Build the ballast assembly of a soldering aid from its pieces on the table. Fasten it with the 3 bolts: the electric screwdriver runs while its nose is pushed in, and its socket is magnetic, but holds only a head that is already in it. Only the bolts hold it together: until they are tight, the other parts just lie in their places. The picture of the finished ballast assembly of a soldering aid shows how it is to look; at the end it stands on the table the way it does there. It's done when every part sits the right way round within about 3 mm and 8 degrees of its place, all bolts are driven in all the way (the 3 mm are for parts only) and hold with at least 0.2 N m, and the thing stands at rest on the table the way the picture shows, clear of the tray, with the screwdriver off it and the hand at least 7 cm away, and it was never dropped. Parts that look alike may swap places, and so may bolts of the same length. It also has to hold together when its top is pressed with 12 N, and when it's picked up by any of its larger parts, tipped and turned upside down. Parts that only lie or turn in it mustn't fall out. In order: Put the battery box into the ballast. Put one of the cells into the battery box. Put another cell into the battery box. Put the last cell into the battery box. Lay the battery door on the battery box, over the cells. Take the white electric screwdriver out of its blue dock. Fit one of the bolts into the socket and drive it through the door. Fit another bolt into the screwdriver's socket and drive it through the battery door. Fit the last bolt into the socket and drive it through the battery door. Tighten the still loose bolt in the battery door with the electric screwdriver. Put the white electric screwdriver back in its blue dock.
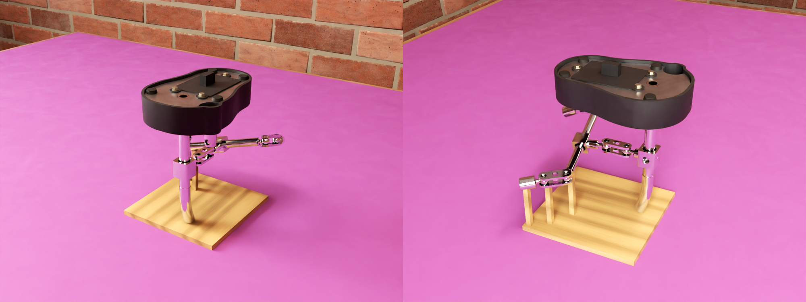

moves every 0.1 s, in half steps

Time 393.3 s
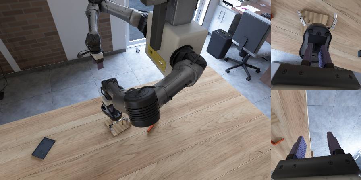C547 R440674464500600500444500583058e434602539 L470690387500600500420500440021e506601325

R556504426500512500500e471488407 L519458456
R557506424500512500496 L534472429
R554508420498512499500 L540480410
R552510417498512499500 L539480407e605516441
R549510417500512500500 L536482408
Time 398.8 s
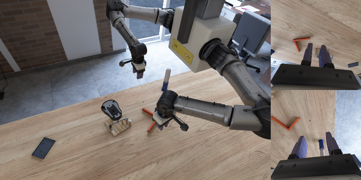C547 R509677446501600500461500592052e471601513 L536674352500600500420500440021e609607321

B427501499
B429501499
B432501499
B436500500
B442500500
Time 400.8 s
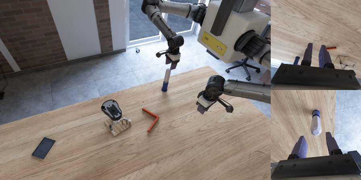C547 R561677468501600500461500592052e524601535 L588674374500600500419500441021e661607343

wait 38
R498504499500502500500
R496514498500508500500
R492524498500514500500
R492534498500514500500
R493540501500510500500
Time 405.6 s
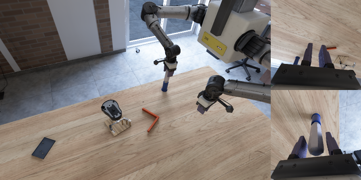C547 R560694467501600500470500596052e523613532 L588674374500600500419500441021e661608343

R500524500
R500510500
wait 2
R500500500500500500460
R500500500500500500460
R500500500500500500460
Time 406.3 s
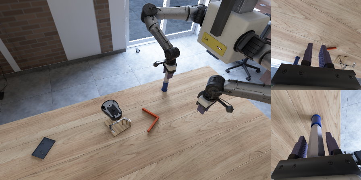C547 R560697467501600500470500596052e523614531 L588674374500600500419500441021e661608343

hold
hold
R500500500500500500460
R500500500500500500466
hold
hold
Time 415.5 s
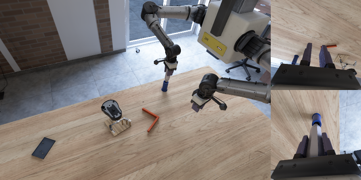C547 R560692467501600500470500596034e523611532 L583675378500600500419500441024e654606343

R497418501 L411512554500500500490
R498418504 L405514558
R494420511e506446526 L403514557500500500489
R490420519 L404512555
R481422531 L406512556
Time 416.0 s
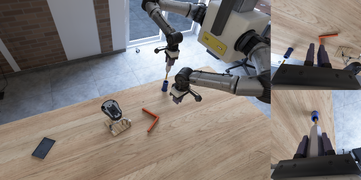C547 R558670469501600500470500596034e524598538 L557678393501600500420501441012e624604351

R473426542 L407514554e403506550
R466428554 L406514556501500503496
R460432565 L405510558
R458440573e522476603 L411508554
R455442576 L426504544e435508553
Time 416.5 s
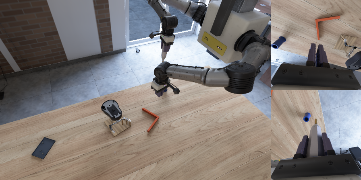C547 R549653485501600500470500595034e528590560 L534681408500600501420500441006e601607365

R452444572 L450504530
R450446571 L475500512
R451450569 L495502502
R452448567
R454452559
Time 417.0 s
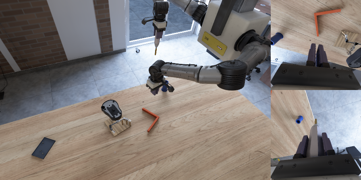C547 R538641502501600500470500595034e536589584 L529681410500600501420500441006e595607370

R462460550
R475474534
R489486517
hold
hold
hold
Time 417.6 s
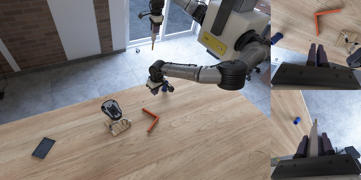C547 R533635509500600500470500596034e539590591 L529681410500600500420500441006e595607370

hold
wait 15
B503500500
B508500500
B515500500
B522500500
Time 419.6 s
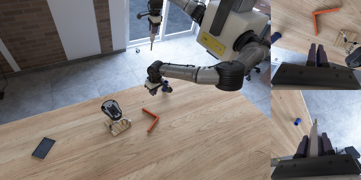C547 R530635508500600500470500596034e537590590 L526681409500600501420500441006e593607369

B529500501
B535499501
B542499501
B548500500
B553500500
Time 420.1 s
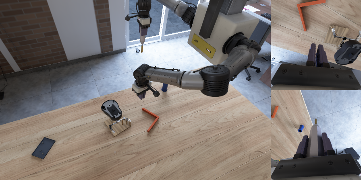C547 R513635501500600500470500595034e519590582 L509681402500600501420500440006e576607362

B558499501
B562499501
B566500501
B570500501
B573499501
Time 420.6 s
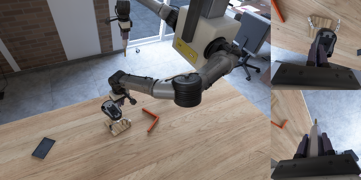C547 R480635486501600500470500595034e489590570 L477681387500600500420500440006e546607349

B575499501
B576499501
B577499501
B578499501
B578499501
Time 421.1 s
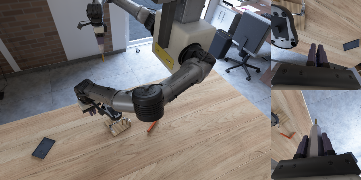C547 R447635472500600500470500595034e453590554 L444681373500600500420500440006e511607334

B576499501
B575499501
B573498500
R500498500 B570498500
B566499501
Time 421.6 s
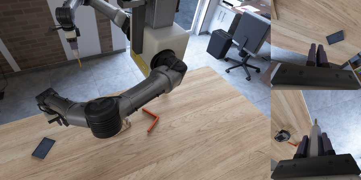C547 R408635456500600500469500595034e417590539 L405681357499600501420500440006e476607319

B562500501
B557499501
B552499501
B547499501
B541499500
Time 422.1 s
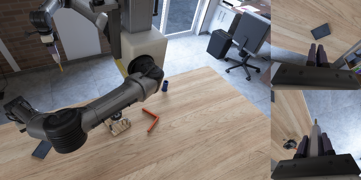C547 R385635446500600500469500595034e391590528 L383681347500600501420500439006e450607308

B535499500
B529500500
B522500501
B515499500
B507499500
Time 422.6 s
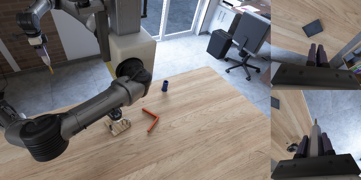C547 R372635440500600500469500595034e378590522 L370681341500600500420500439006e437607302

hold
hold
hold
hold
hold
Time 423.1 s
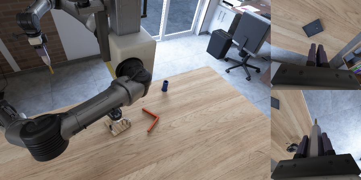C547 R372635440500600500469500595034e378590522 L370681342500600501420500439006e437607302

hold
hold
hold
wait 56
L500502500500498500500
L495524502502480501500
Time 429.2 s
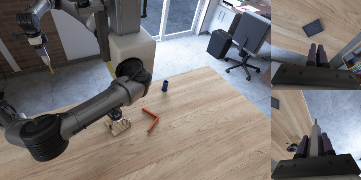C547 R372635440500600500469500595034e378590522 L370682342499600501421500438006e437607302

L489550503504458505500
L486572504505440507500
L486578501505434507500e489540508
L487582500505430507500
L487582500504430509500
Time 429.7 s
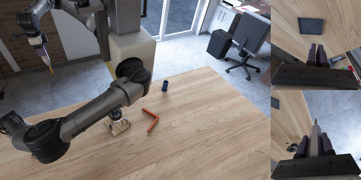C547 R372635440500600500469500595034e377590522 L366700342493600503465500406006e434617304

L487582502501430510500
L487580502501430512500e485540519
L489580499501430512500
L490582493499430511500
L490576493498434508500
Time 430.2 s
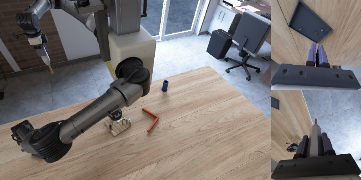C547 R372635440500600500469500595034e377590522 L363721341484599496526500403006e431629309

L488566496498444508500e483542527
L492540498497464505500
hold
hold
L498500499
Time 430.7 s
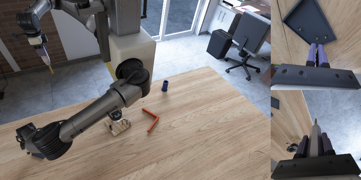C547 R372635440500600500469500595034e378590522 L362728341482598491546500411006e429635313

hold
hold
hold
hold
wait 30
L498502499
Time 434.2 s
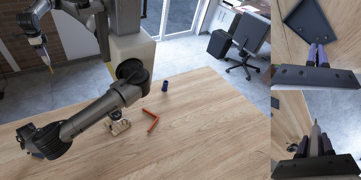C547 R372635440500600500469500595034e378590522 L362728341482598491546500411006e429635313

L498506499
L498510499502502501500
L498512499
L498512499500502500500
L499512502
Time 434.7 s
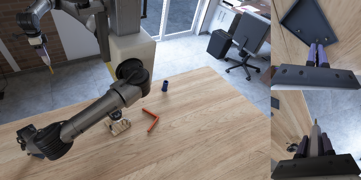C547 R372635440500600500469500595034e378590522 L361731341482598492544500410006e429637313

L499512502
L498512499
L499508497
L498506499
L498506499
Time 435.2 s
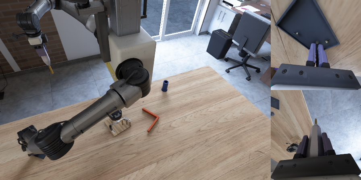C547 R372635440500600500469500595034e378590522 L361733340482598492544500410006e429639314

L499506502
L499506502
L498504499
hold
L500500500
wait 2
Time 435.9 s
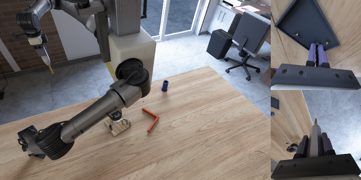C547 R372635440500600500469500595034e378591522 L361734341482598492544500410006e428640314

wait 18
L500500500500500500497
hold
hold
hold
hold
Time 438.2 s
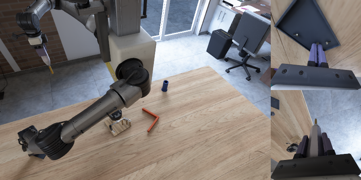C547 R372635440500600500469500595034e378590522 L361734341482598492544500410002e429640314

L498500499500502500497
hold
L500500500500500500500
L500500500500500500504
hold
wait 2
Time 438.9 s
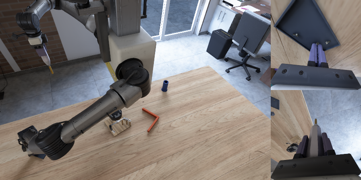C547 R372635440500600500469500595034e378590522 L361734341482598492544500410002e429640314

hold
hold
hold
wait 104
R500498496 L499496502
R505502473 L499482502
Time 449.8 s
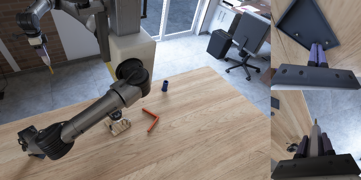C547 R373635440500600500469500595034e377590522 L361734341482598492544500410002e429639314

R511506447 L502464501502498496500
R520510417 L517450502510492481500
R526514401 L533446506519488465500
R529516395e470478391 L547448514528486452500
R528516397 L553450520534484446500
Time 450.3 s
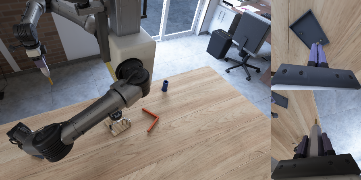C547 R378639417500600500469500595034e370586501 L369721343508600506551501414002e430635311

R526518398 L555448521535482444500
R526520398 L553448520537482445500e505508496
R523518394e495496388 L554448518540482447500
R521514389 L554448518543480446500
R521512389 L552448517544480449500
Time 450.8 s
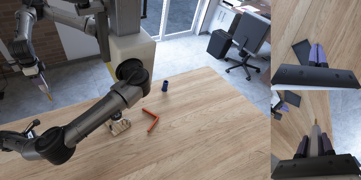C547 R384644390501600500469500595034e367585473 L383708348547578541565500424002e432637309

R525516391e512506386 L549448515545482451500
R527514392 L545450513543484455500
R527512392 L538454514539486462500
R525514395 L523470508525490475500
R522514400e533516404
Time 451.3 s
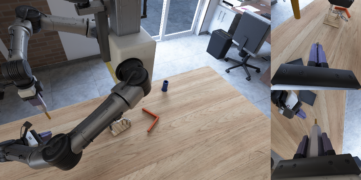C547 R391648363501600501469500595034e371589444 L392697351560545566574500432002e437643306

R517510414
R512504431
R506500460
hold
hold
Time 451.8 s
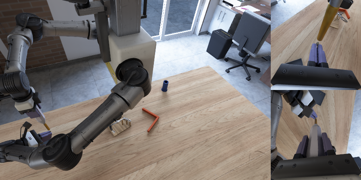C547 R393650351501600500469500595034e377592431 L392697351560545566574500432002e437643306

hold
hold
hold
hold
R500498500
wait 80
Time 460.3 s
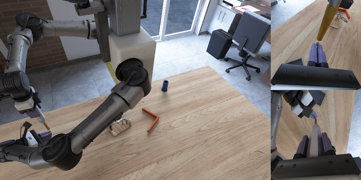C547 R393650351501600500469500595034e377592431 L392697351560545566574500432002e437643306

L500494500
L499486502
L497482501
L497482501
L497484501e497486496
